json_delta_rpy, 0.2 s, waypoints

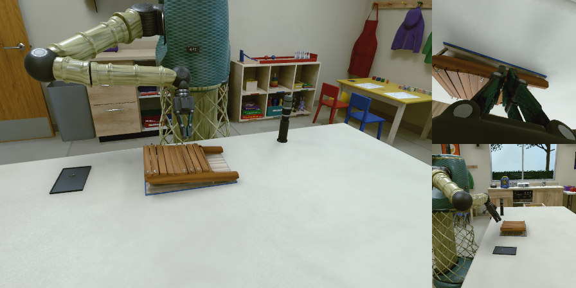R 509 -33 85, 49 9 -87, -21 98 -2, 6. Base. Camera 1463 4 517, -89 8 -45, 8 100 2

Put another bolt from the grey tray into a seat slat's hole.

{"arm": {"position": {"x": -0.5, "y": 0.8, "z": -2.3}, "rotation": {"roll": 0.0, "pitch": 0.1, "yaw": 0.0}, "grip": 0.00}}
